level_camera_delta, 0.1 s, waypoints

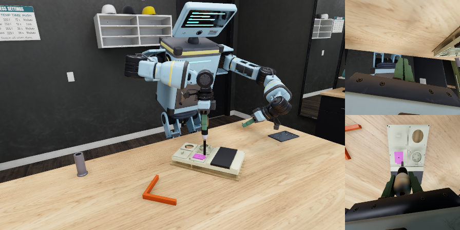R 128 333 849, 0 100 1, 25 0 97, 34. L 379 420 1049, -65 62 43, -67 -21 -71, 2. Base. Camera 1294, -2 31 95, 100 5 0

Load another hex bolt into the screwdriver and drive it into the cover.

R500505500500500500466 L442477481522481517499 B500500500
